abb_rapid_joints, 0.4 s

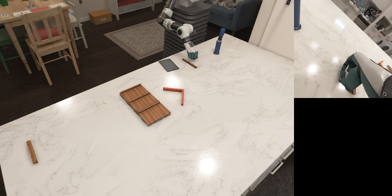R joints 14 42 91 40 -60 2, 521 -468 3, 5 0 -100, 100 -2 5, 0, tips 18 38 106, 19 51 108, 7 43 71, -10 40 64, -21 39 58. Torso joints 276. Base. Camera 1413 -1541 832, -60 43 -67, 59 81 -1
MoveAbsJ [14.0,41.5,91.5,40.0,-59.7,2.2], vmax, fine, tool0;
g_MoveTo 0.0;
Set_thumb [17.7,38.1,105.8];
Set_index [19.2,51.3,107.5];
Set_middle [6.6,43.0,71.3];
Set_ring [-10.1,40.5,63.8];
Set_little [-20.9,39.4,58.0];
Set_torso [276.1];
Set_base [0.0,0.0,0.0];

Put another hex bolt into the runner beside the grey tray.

MoveAbsJ [13.9,41.0,90.6,39.7,-58.8,1.5], vmax, fine, tool0;
Set_thumb [17.6,38.3,105.8];
Set_index [19.0,50.0,106.4];
Set_middle [6.5,43.2,71.6];
Set_ring [-10.2,40.4,63.7];
Set_little [-20.6,39.4,58.2];
Set_base [0.0,-0.1,0.0];
